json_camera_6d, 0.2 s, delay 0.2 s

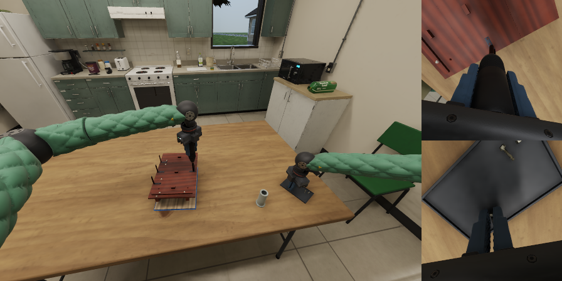R 454 265 828, 0 80 59, 18 58 -79, 6. L -95 50 719, 0 80 59, 65 -45 61, 36. Base. Camera 1485, 0 -80 -60
{"right": {"position": [0.454, 0.265, 0.828], "rotation": [0.983, -0.110, 0.148, 0.184, 0.584, -0.791], "gripper": 0.006}, "left": {"position": [-0.095, 0.050, 0.719], "rotation": [-0.757, -0.388, 0.525, 0.653, -0.449, 0.610], "gripper": 0.036}, "base": [0.000, 0.000, 0.000]}

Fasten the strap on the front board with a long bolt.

{"right": {"position": [0.466, 0.261, 0.828], "rotation": [0.983, -0.110, 0.148, 0.184, 0.584, -0.791], "gripper": 0.003}, "left": {"position": [-0.102, 0.029, 0.703], "rotation": [-0.757, -0.389, 0.524, 0.653, -0.449, 0.610], "gripper": 0.026}, "base": [0.000, 0.000, 0.000]}
